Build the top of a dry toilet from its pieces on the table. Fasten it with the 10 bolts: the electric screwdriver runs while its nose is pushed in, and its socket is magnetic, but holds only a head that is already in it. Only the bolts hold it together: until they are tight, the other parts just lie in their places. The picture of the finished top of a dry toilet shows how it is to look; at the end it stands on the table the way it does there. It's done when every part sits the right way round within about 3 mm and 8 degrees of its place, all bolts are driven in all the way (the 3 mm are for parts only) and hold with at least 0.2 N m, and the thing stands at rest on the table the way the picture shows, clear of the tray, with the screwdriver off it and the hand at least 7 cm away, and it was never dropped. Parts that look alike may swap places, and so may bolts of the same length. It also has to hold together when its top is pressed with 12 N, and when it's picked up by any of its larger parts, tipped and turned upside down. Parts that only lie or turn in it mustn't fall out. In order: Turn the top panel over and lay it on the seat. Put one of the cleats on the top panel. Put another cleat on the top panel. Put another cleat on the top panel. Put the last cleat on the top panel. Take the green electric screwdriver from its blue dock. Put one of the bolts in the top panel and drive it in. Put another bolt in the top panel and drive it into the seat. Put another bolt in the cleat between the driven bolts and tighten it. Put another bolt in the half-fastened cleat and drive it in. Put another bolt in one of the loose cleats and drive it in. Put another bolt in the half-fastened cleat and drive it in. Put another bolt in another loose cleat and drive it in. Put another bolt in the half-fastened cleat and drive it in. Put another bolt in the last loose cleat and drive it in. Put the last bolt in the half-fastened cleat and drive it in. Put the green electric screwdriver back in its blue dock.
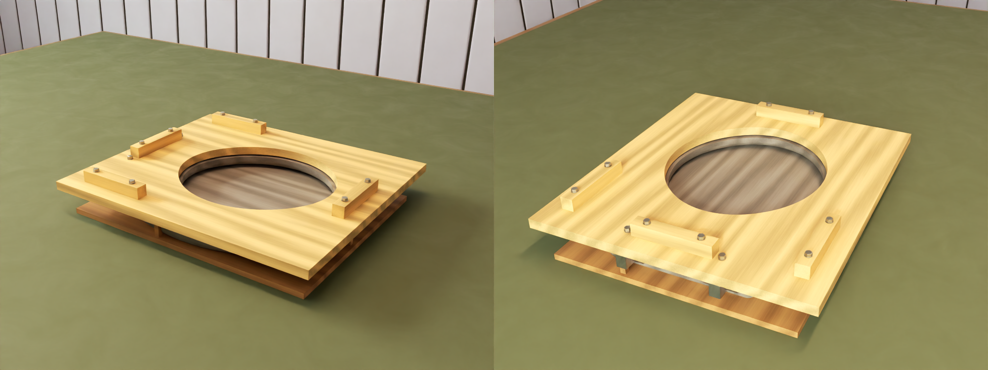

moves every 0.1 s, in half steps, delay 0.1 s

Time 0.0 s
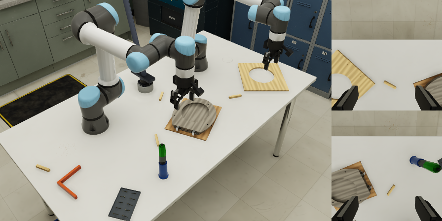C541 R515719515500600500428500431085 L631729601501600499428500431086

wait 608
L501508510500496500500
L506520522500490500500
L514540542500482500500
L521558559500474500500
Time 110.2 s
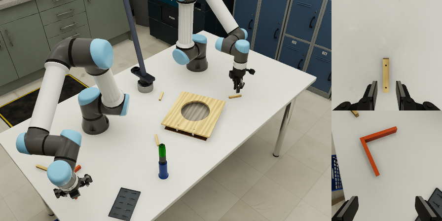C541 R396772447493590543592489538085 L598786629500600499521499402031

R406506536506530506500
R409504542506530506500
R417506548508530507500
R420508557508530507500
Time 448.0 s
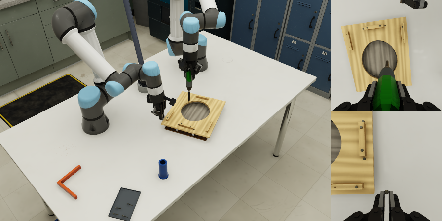C541 R490771559519598491458500409006 L525734589500600498415501553030

R538500598487498470500
R538502593487498470500
R533506582489498474500
R522520557493498480500
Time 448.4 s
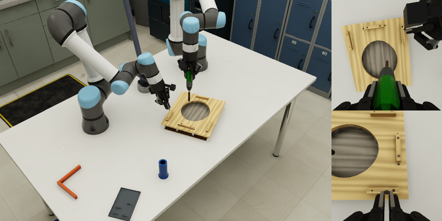C541 R497771579539590482459499409006 L525734589500600498415501553030

R511538531495500488500
R502544513
R501536503501500498500
R501522498
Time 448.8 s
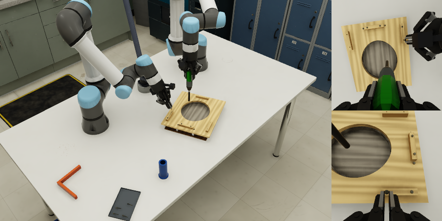C541 R498778583544588480459500409006 L525734589500600498415501553030

R501510498
hold
hold
hold
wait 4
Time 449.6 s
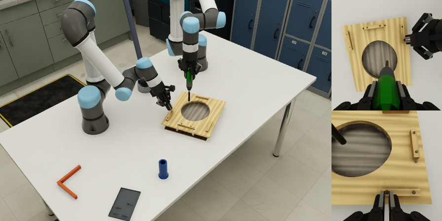C541 R498780583544588480459500409006 L525734589500600498415501553030

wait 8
R500502500
R497506501
hold
R498504499
R498504499
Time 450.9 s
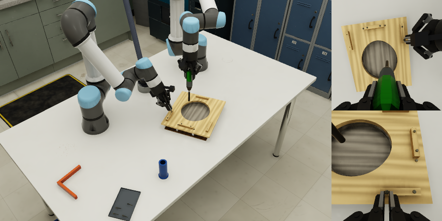C541 R498781583544588480459500409006 L525734589500600498415501553030

R500506500
R500506500
hold
hold
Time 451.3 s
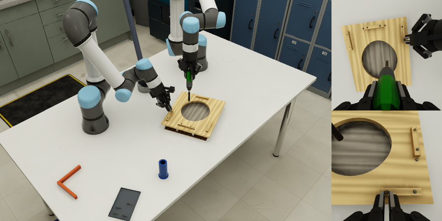C541 R498782583544588480459500409006 L525734589500600498415501553030

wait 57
R500502500
R500504500
R500506500
R500508500
R500510500
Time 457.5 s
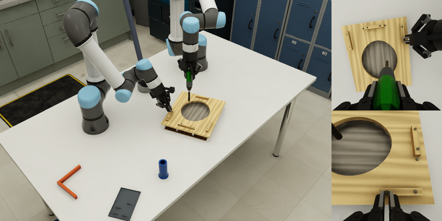C541 R498783583544588480459500409006 L525734589500600498415501553030

R502508501
R502508501
hold
R502504501
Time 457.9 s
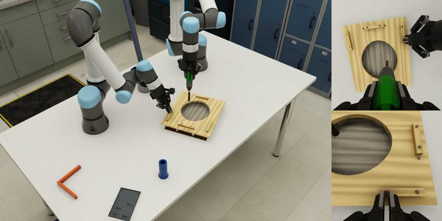C541 R498784583544588480459500409006 L525734589500600498415501553030

hold
R502504501500500500514
R502504501500500500505
hold
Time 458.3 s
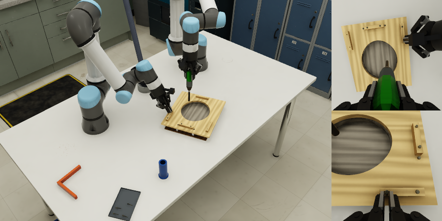C541 R498784583544588480459499409017 L525734589500600498415501553030

hold
R501498498
R501488498
R500474496
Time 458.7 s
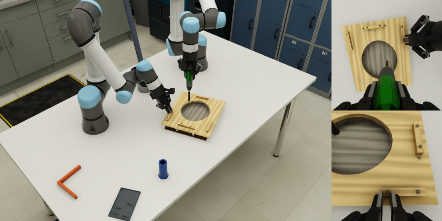C541 R498784583544588480459500409011 L525734589500600498415501553030

R492462489502506501500
R486462476505514503509
R477474458509522505500
R471488444512530507500
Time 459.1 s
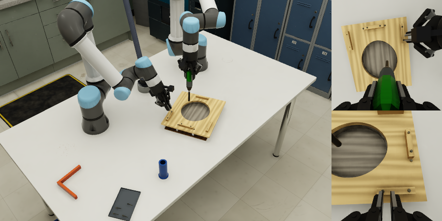C541 R496778580543588479455501411012 L525734589499600498415501553030

R468494437512534507500
R469496436512534507500 L496498498
R469498436511536508500 L485498494
R468500437511536508500 L467498489
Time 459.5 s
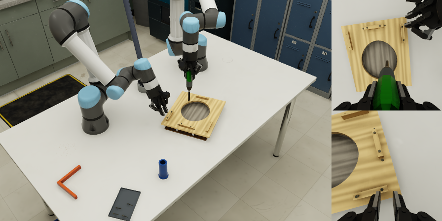C541 R490776567534592479435507424020 L525734589499600498415501553030

R468498437511534508500 L442496480
R468496437512534507500 L421496473
R470494438511536506500 L409500471
R470496438511536508500 L415506472
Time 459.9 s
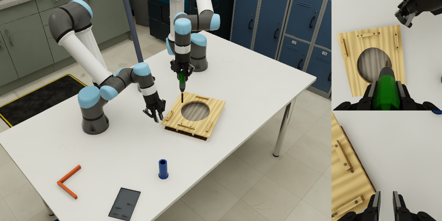C541 R482775552523596481416510447020 L511734584500600499415501553030

R470498438511534508500 L446518482
R471500436511534508500 L476524494
R471500439511534508500 L494514499
R471498439512534507500
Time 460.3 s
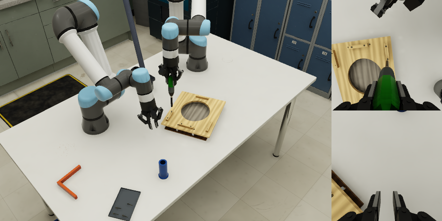C541 R476775539513598486404508472020 L500738581500600498415500553030

R470496438511534506500 L502498501
R468494437510534507500
R467496439512534507500
R469498440512534504500
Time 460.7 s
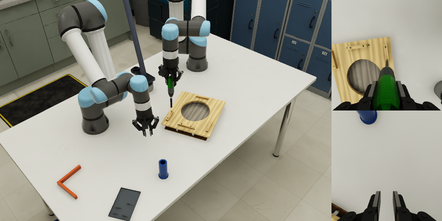C541 R469774525506600492400506497020 L501738581499600498415500553030

R471498444512532499500
R473498445513532498500
R473502445514532496500
R475504446514530491500
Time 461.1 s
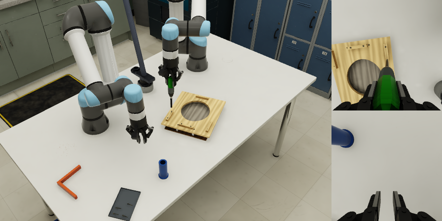C541 R463774513506600501403505523020 L501738581499600498415500553030

R475502446511530488500
R476502448512530486500
R476504448513530484500
R476506448512530482500
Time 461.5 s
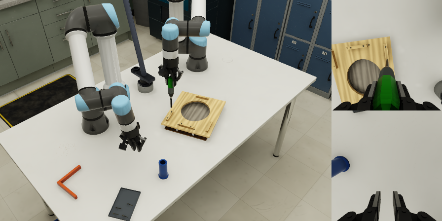C541 R458775501516598509411511545020 L501738581499600498415500553030

R476506448512530482500
R476504448512528482500
R477502449512528482500
R477504449512530482500
